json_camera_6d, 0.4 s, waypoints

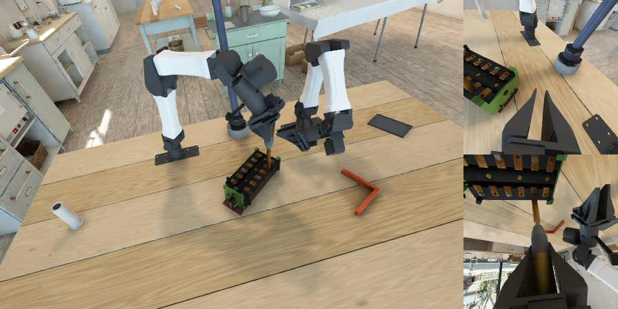R 116 -57 700, 65 68 34, 39 -68 62, 29. L 185 -85 863, -80 23 56, 31 -65 70, 16. Camera 682, -11 -70 -70
{"right": {"position": [0.116, -0.057, 0.700], "rotation": [-0.650, 0.272, 0.709, 0.389, -0.682, 0.619], "gripper": 0.029}, "left": {"position": [0.185, -0.085, 0.863], "rotation": [-0.520, -0.726, -0.449, 0.305, -0.650, 0.696], "gripper": 0.016}}

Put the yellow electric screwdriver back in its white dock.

{"right": {"position": [0.120, -0.069, 0.684], "rotation": [-0.618, 0.305, 0.725, 0.389, -0.682, 0.619], "gripper": 0.025}, "left": {"position": [0.185, -0.085, 0.863], "rotation": [-0.520, -0.726, -0.449, 0.305, -0.649, 0.697], "gripper": 0.016}}
